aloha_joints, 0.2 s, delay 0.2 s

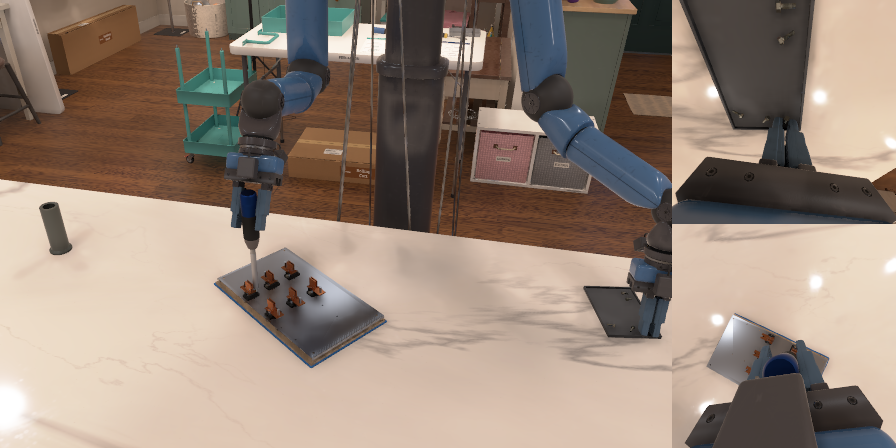R joints -1 -8 113 0 -74 1, 501 -209 185, 52 1 -85, 0 -100 -1, 35. L joints 47 13 64 12 -67 -51, 420 523 18, 26 0 -97, 0 100 0, 8. Torso joints 785. Camera 1369 166 747, -83 -20 -52, -24 97 0
[0.825, 0.223, 1.113, 0.206, -1.166, -0.891, 0.08, -0.016, -0.134, 1.980, -0.001, -1.295, 0.022, 0.37, 0.785]

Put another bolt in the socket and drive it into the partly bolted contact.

[0.825, 0.224, 1.108, 0.208, -1.162, -0.893, 0.09, -0.013, -0.132, 1.974, -0.001, -1.294, 0.018, 0.00, 0.785]
